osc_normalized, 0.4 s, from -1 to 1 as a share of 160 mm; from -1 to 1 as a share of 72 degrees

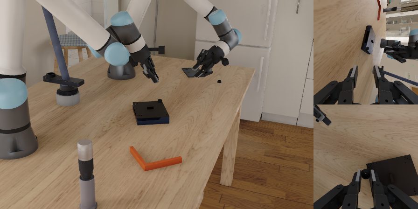R 378 65 154, 35 37 -86, 32 -91 -26, 19. L 507 285 130, -41 -81 -43, -20 -38 90, 34. Camera 890 -1310 658, -31 86 -39, 94 35 2

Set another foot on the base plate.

[-0.187, -0.099, -0.220, -0.217, 0.145, 0.137, 0.99, 0.123, 0.527, -0.134, 0.089, -0.383, -0.245, 0.20]
